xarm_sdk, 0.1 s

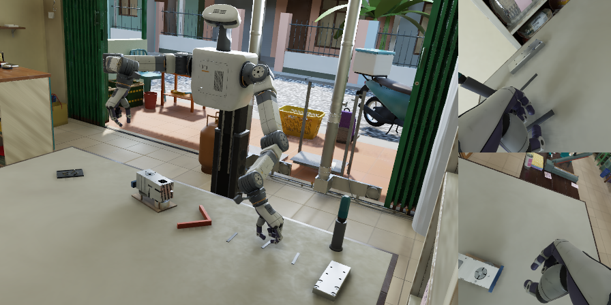R 582 -133 313, -23 26 -94, 89 -34 -31, 10, tips 15 29 125, 16 65 125, 6 44 74, -10 40 66, -21 39 59. L 577 552 8, 0 2 -100, -12 -99 -2, 10, tips 17 -30 106, 18 -65 108, 6 -44 74, -10 -40 66, -22 -38 59. Base. Camera 1751 986 778, -83 -44 -34, -49 86 9
right.set_servo_cartesian([582.4, -132.8, 312.6, -161.5, -8.8, 66.3])
right.set_gripper_position(91)
right.move_thumb(15.3, 29.0, 124.5)
right.move_index(15.5, 64.6, 125.3)
right.move_middle(6.1, 44.0, 74.1)
right.move_ring(-10.0, 40.1, 66.0)
right.move_little(-21.1, 39.1, 59.2)
left.set_servo_cartesian([577.1, 551.5, 8.5, -178.8, 0.3, -7.1])
left.set_gripper_position(86)
left.move_thumb(17.4, -29.5, 106.3)
left.move_index(17.5, -64.8, 107.6)
left.move_middle(6.4, -43.6, 73.9)
left.move_ring(-10.3, -40.3, 66.3)
left.move_little(-21.6, -38.4, 59.1)
base.move(0.0, 0.0, 0.0)

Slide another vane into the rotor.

right.set_servo_cartesian([582.6, -132.7, 312.6, -161.5, -8.8, 66.4])
right.move_thumb(15.2, 28.9, 124.5)
right.move_index(15.4, 64.4, 125.2)
right.move_middle(6.0, 44.1, 74.3)
right.move_ring(-10.0, 40.3, 65.7)
right.move_little(-21.8, 39.4, 58.7)
left.set_servo_cartesian([576.2, 551.3, 0.5, -178.7, 0.2, -7.2])
left.set_gripper_position(84)
left.move_thumb(17.3, -29.1, 106.3)
left.move_index(17.2, -65.3, 107.5)
left.move_middle(6.3, -43.9, 73.7)
left.move_ring(-10.4, -40.0, 66.0)
left.move_little(-21.4, -38.5, 59.2)
base.move(0.0, -0.1, 0.0)
